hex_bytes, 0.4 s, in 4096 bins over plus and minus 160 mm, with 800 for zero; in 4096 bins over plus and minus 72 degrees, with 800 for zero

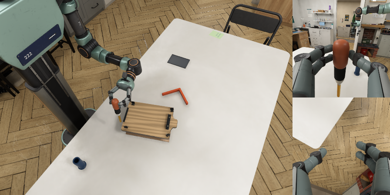R -569 820 -57, 0 100 -5, 16 -5 -99, 62, tips 0 -40 145, 12 39 147, -12 39 146. L -180 754 480, -35 0 -94, -94 0 35, 28, tips 0 22 145, 12 -23 146, -12 -23 146. Base. Camera 1088, -4 83 56, 100 5 0

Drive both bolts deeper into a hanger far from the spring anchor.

8047FE7FD7FD7FD80082F8008008008008008008008008008008007FA800800800E5780080080080080080080080080083996F802
